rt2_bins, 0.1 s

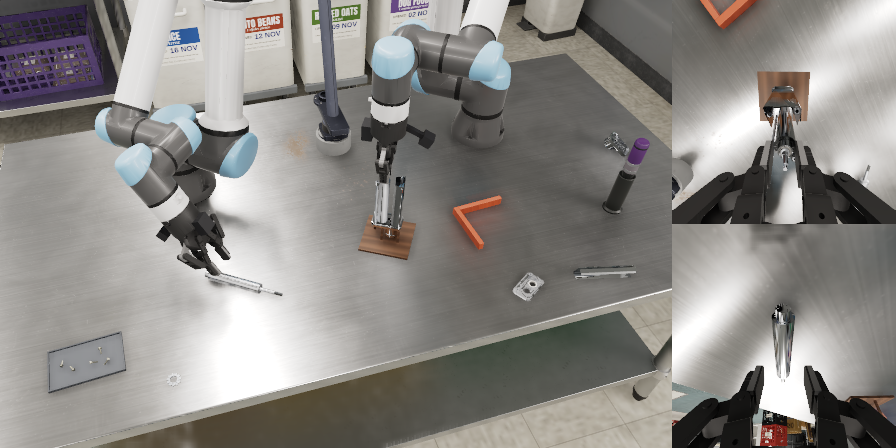R 407 -378 75, 28 41 -87, -82 57 0, 40. L 377 15 214, 0 0 -100, 86 -51 0, 22. Camera 1279 -348 1043, -67 19 -72, 27 96 -1

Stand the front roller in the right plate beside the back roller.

0 129 129 125 128 128 128 135 128 128 128 128 128 128 190
